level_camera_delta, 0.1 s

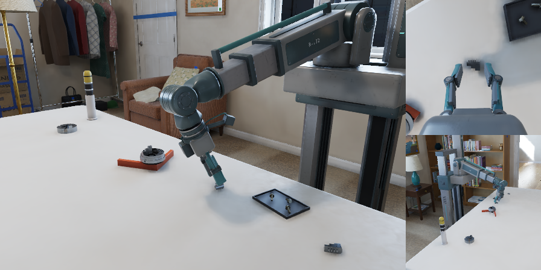R 34 369 794, 40 91 14, 35 0 -94, 47. Base. Camera 405, 0 31 95, 100 0 0

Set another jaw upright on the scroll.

R501514501500501500500
